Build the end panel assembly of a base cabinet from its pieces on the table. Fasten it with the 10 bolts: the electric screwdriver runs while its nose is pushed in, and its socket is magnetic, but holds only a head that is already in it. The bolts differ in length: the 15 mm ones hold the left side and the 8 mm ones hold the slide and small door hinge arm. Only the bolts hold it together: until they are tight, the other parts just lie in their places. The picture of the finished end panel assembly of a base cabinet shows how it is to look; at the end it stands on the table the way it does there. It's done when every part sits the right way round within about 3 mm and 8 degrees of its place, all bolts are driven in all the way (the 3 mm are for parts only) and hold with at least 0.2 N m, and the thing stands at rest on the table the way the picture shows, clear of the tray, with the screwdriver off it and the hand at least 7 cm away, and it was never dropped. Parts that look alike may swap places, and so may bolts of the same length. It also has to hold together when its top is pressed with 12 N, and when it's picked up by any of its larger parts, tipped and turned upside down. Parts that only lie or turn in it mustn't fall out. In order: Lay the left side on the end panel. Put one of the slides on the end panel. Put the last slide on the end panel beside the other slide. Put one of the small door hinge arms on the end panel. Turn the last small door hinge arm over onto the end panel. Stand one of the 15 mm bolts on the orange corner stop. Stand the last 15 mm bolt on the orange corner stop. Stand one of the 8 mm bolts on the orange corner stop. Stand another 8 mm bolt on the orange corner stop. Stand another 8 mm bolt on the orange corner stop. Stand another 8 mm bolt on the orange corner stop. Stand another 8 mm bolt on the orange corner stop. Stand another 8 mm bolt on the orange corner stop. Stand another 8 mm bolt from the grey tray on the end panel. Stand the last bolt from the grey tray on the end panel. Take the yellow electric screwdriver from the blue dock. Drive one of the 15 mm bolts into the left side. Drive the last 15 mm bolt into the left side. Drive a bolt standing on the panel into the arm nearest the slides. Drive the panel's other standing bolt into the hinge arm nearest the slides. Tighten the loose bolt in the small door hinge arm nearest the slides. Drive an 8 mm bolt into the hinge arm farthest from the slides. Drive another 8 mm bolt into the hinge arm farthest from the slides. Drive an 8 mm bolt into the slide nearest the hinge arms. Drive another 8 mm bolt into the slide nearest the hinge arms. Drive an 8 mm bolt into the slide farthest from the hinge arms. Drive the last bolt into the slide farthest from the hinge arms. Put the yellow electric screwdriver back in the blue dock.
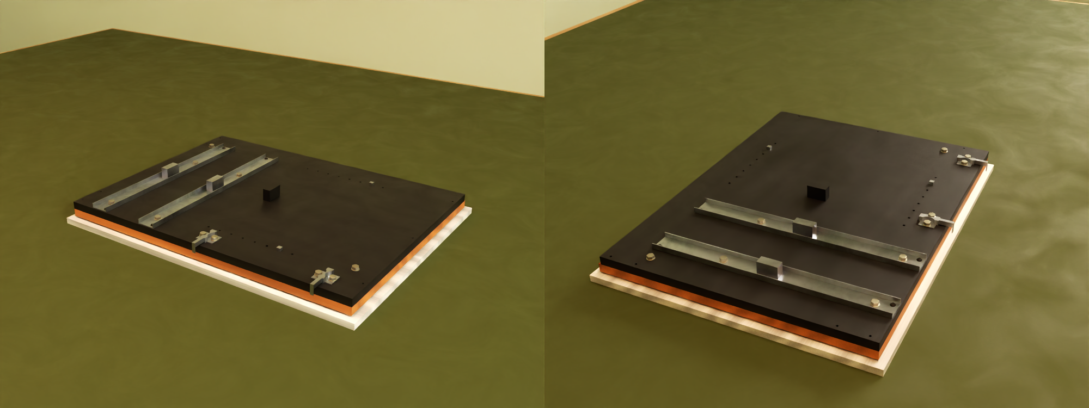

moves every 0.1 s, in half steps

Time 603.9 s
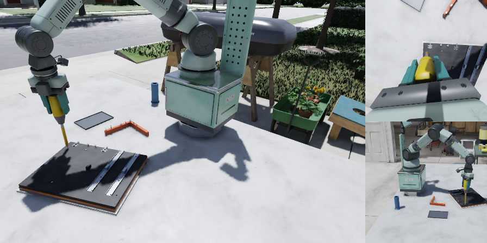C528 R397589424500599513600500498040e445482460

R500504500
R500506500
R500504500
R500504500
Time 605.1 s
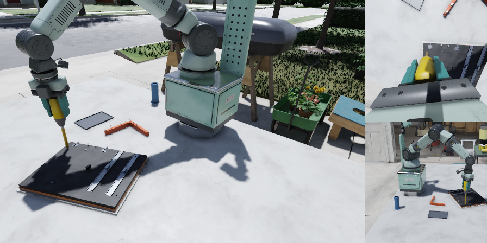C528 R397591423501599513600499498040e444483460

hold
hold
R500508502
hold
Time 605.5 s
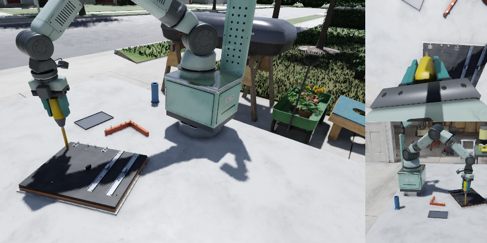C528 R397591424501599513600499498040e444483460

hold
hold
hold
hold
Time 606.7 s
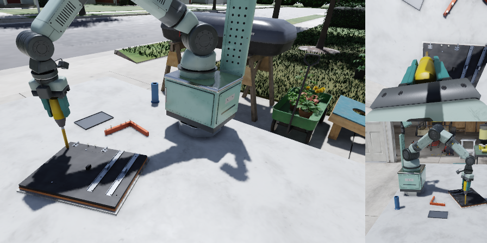C528 R397591423501599513600499498040e444483460

hold
hold
hold
R502506502
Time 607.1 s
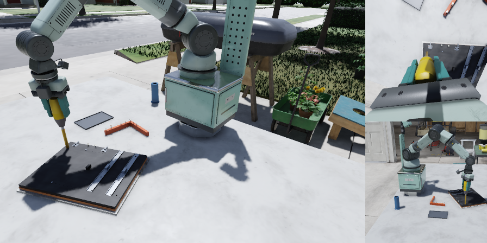C528 R397592423501599513600499498040e444483460

hold
R500506500
R500506500
hold
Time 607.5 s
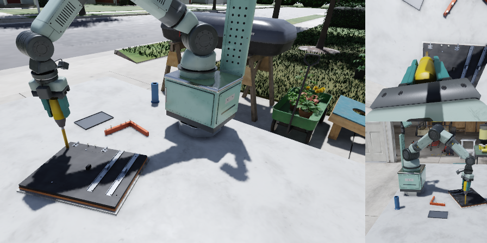C528 R397592423501599513600499498040e444483460

hold
hold
hold
R500506500
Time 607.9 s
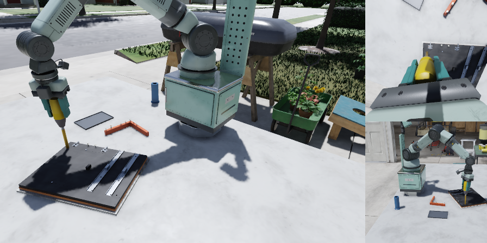C528 R397592423501599513600500498040e444483460

hold
hold
hold
R502506502
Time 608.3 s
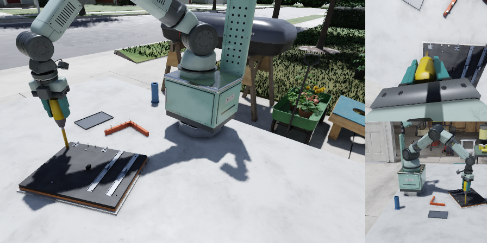C528 R397592423501599513600499498040e444483460

hold
R500506500
R500506500
hold
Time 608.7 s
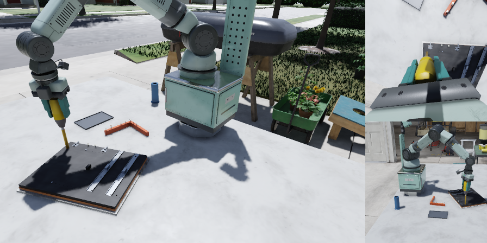C528 R397592423501599513600500498040e444483460

hold
hold
hold
R500506500
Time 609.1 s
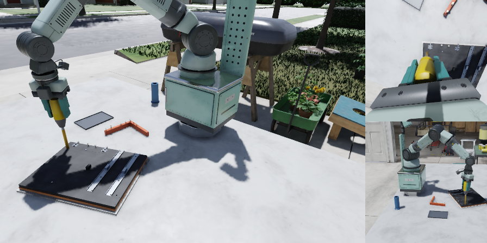C528 R397592424501599513600500498040e444483460

hold
hold
hold
hold
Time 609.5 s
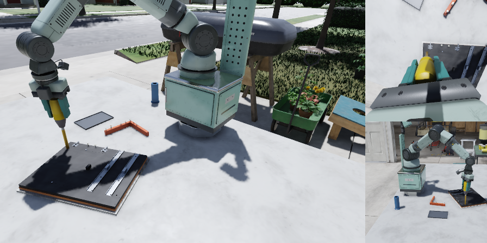C528 R397592423501599513600499498040e444483460

hold
R502506502
hold
R500506502
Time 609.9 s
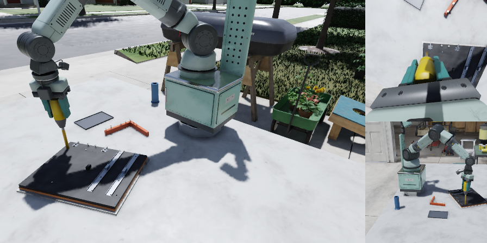C528 R397592424500599513600500499040e444483460

hold
hold
R500506500
hold
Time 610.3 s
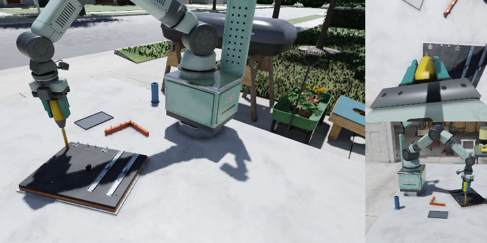C528 R397592423501599513600499499040e444483460

hold
hold
hold
hold
R502508502
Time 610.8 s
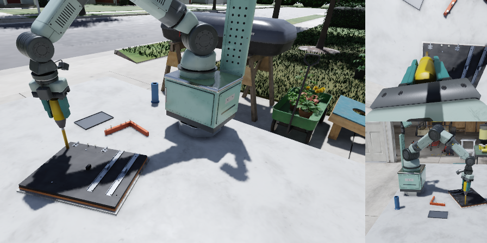C528 R397592423501599513600499499040e444484460

hold
R500506500
R500506500
hold
hold
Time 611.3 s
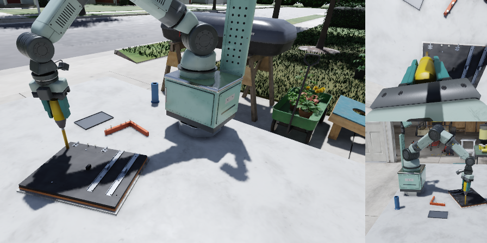C528 R397593423501599513600499498040e444484460

hold
Re537488428
hold
hold
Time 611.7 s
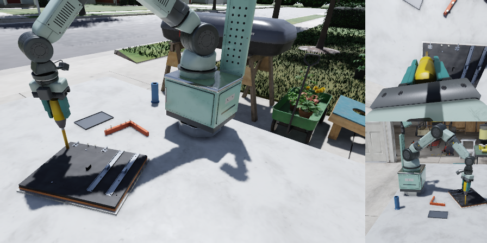C528 R397593423501599513600499498040e448482452

hold
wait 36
R500504502
R500502504
R502498504
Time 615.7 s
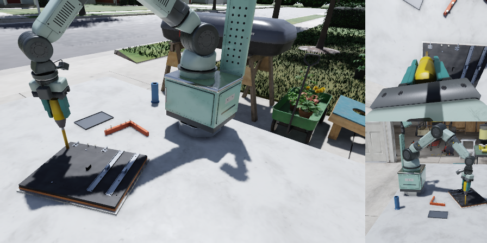C528 R397592424501599513600499498040e449481451

R502494504
R502486504
R502474506
R509466514504504500500
